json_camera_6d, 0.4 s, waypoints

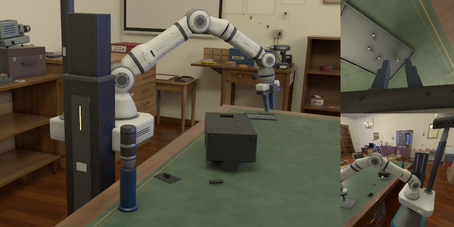R 460 -26 1930, 14 96 23, 81 -24 54, 26. Base. Camera 461, 3 -97 -24
{"arm": {"position": [0.460, -0.026, 1.930], "rotation": [-0.576, -0.108, 0.810, 0.806, -0.242, 0.540], "gripper": 0.026}, "base": [0.000, 0.000, 0.000]}

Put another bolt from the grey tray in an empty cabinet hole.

{"arm": {"position": [0.470, -0.004, 1.927], "rotation": [-0.662, -0.094, 0.743, 0.737, -0.263, 0.623], "gripper": 0.014}, "base": [0.000, 0.000, 0.000]}
